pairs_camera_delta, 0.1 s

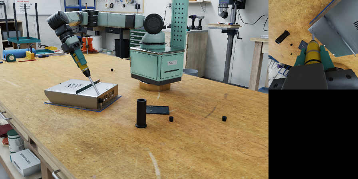R -246 -122 1242, 47 88 8, -48 18 86, 36. Camera 1217, 1 -96 -29

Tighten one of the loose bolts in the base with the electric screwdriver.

position x=+1 y=+1 z=+1 rotation rx=+0.0 ry=+0.0 rz=+0.1 grip=-10
